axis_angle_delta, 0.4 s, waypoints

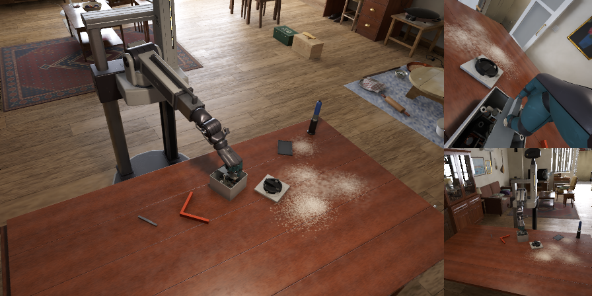R 705 175 877, 12 0 -99, 92 37 12, 14, tips 15 23 122, 15 72 123, 7 32 70, -8 29 63, -17 31 57. Base. Camera 1565 -387 1919, -65 37 -66, 47 88 3

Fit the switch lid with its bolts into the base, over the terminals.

position: 0.1 -0.2 -0.1; rotation: 0.86 0.50 -0.09 5.8; gripper: 0.0; thumb: 0.0 0.8 -0.2; index: 0.1 -0.7 -0.1; middle: 0.0 -0.1 0.1; ring: 0.0 0.0 0.0; little: 0.0 0.0 0.1
base: 0.0 0.0 0.0
